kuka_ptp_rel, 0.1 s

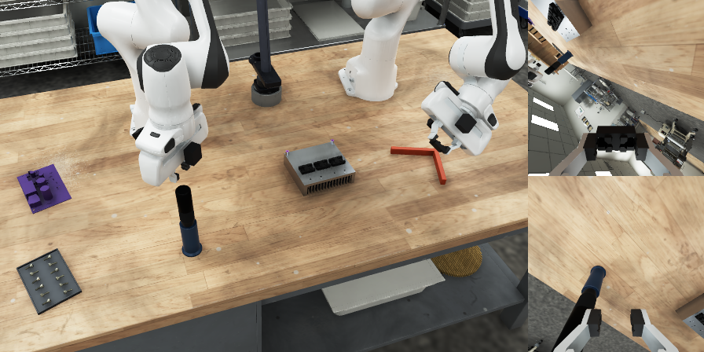R joints -39 -10 41 152 11 37 -53, 480 -358 189, 0 0 -100, -71 70 0, 31. L joints -17 10 12 146 94 52 -104, 526 288 145, 38 -77 -51, 44 63 -64, 38. Camera 1307 -427 917, -70 22 -68, 30 95 0

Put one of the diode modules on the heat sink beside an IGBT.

L: PTP_REL {A1 1.70, A2 -0.51, A3 1.18, A4 0.34, A5 0.94, A6 -3.13, A7 -5.24}
L: GRIP(0.0)
